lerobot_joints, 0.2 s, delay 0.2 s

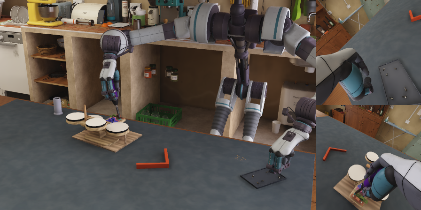R joints 43 75 -10 116 73 -65 28, 641 -426 952, -6 17 -98, 100 8 -5, 25, tips 22 35 153, 34 79 155, 9 81 154. L joints 72 59 -46 96 66 -56 3, 781 362 830, 0 0 -100, -91 42 0, 0, tips 24 -44 134, 27 -72 136, 9 -54 93. Torso joints 418. Base. Camera 2017 472 1547, -84 -41 -37, -44 90 0
{"right_j1.pos": 42.5, "right_j2.pos": 75.1, "right_j3.pos": -9.9, "right_j4.pos": 116.5, "right_j5.pos": 72.6, "right_j6.pos": -65.1, "right_j7.pos": 28.1, "right_grip.pos": 21, "right_thumb_x.pos": 21.9, "right_thumb_y.pos": 35.1, "right_thumb_z.pos": 152.9, "right_index_x.pos": 33.5, "right_index_y.pos": 79.3, "right_index_z.pos": 154.5, "right_middle_x.pos": 8.6, "right_middle_y.pos": 80.8, "right_middle_z.pos": 153.6, "left_j1.pos": 72.0, "left_j2.pos": 58.7, "left_j3.pos": -46.4, "left_j4.pos": 96.2, "left_j5.pos": 66.2, "left_j6.pos": -56.4, "left_j7.pos": 3.2, "left_grip.pos": 0, "left_thumb_x.pos": 24.5, "left_thumb_y.pos": -44.2, "left_thumb_z.pos": 133.8, "left_index_x.pos": 26.8, "left_index_y.pos": -72.2, "left_index_z.pos": 135.7, "left_middle_x.pos": 8.6, "left_middle_y.pos": -54.3, "left_middle_z.pos": 92.6, "t1.pos": 417.8, "forward.pos": 0.0, "left.pos": 0.0, "turn_left.pos": 0.0}

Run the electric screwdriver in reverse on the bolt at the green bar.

{"right_j1.pos": 40.2, "right_j2.pos": 75.1, "right_j3.pos": -7.6, "right_j4.pos": 112.8, "right_j5.pos": 83.9, "right_j6.pos": -61.1, "right_j7.pos": 8.2, "right_grip.pos": 8, "right_thumb_x.pos": 23.1, "right_thumb_y.pos": 58.1, "right_thumb_z.pos": 145.9, "right_index_x.pos": 31.8, "right_index_y.pos": 69.0, "right_index_z.pos": 151.2, "right_middle_x.pos": 8.8, "right_middle_y.pos": 68.4, "right_middle_z.pos": 148.5, "left_j1.pos": 72.0, "left_j2.pos": 58.7, "left_j3.pos": -46.4, "left_j4.pos": 96.2, "left_j5.pos": 66.1, "left_j6.pos": -56.5, "left_j7.pos": 3.2, "left_grip.pos": 0, "left_thumb_x.pos": 24.4, "left_thumb_y.pos": -44.3, "left_thumb_z.pos": 133.8, "left_index_x.pos": 26.8, "left_index_y.pos": -72.2, "left_index_z.pos": 135.7, "left_middle_x.pos": 8.5, "left_middle_y.pos": -54.4, "left_middle_z.pos": 92.6, "t1.pos": 417.8, "forward.pos": -0.2, "left.pos": 0.0, "turn_left.pos": 0.0}
